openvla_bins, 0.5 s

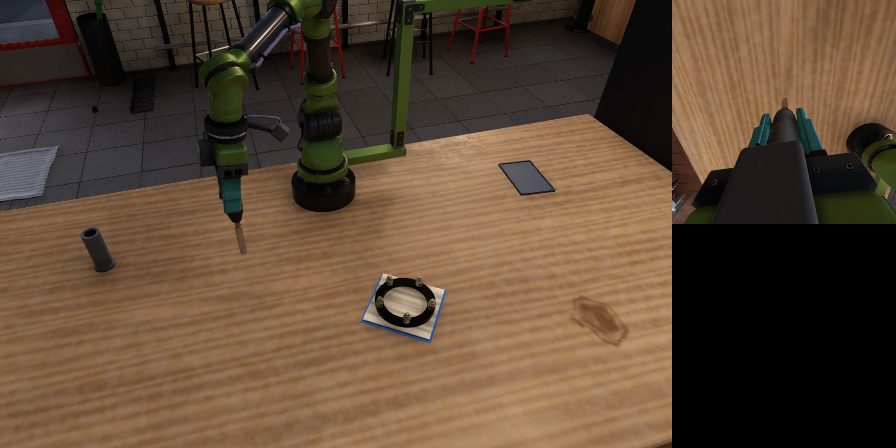R -189 -45 859, -9 80 59, -36 -58 73, 35. Camera 782, -2 -76 -65

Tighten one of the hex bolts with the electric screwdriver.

220 143 116 125 113 113 0
